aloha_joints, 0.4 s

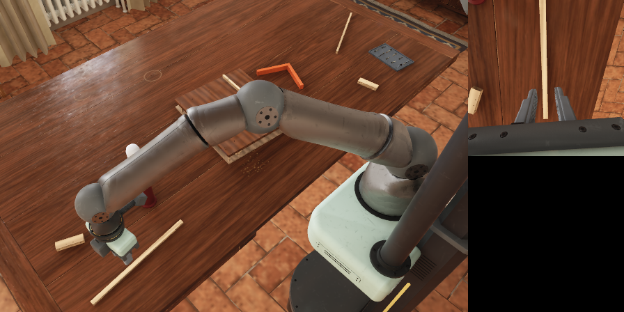R joints -50 59 23 62 -22 64 152, 364 589 92, 0 0 -100, -98 -18 0, 27. Torso joints 488. Base. Camera -122 673 963, 47 -43 -77, -67 -74 0
[-0.870, 1.029, 0.402, 1.074, -0.384, 1.113, 2.656, 0.25, 0.488, 0.000, 0.000, 0.000]

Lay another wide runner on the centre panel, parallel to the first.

[-0.945, 1.182, 0.364, 0.886, -0.376, 1.129, 2.711, 0.25, 0.488, 0.000, 0.000, 0.000]
